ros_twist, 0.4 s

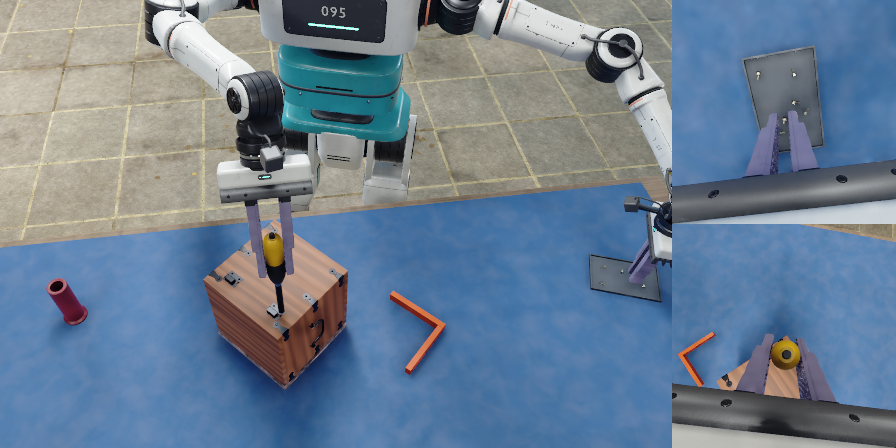R 675 5 355, 44 15 -89, 32 -95 0, 30. L 341 704 32, 0 0 -100, -100 8 0, 13. Base. Camera 1166 181 1091, -62 -11 -78, -17 98 1

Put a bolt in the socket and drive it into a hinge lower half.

right_twist: {linear: {x: 0.001, y: 0.000, z: -0.005}, angular: {x: 0.00, y: 0.00, z: 0.00}}
right_gripper: {position: 0.000}
left_twist: {linear: {x: 0.000, y: 0.000, z: 0.000}, angular: {x: 0.00, y: 0.00, z: 0.00}}
left_gripper: {position: 0.013}
cmd_vel: {linear: {x: 0.000, y: 0.000}, angular: {z: 0.000}}
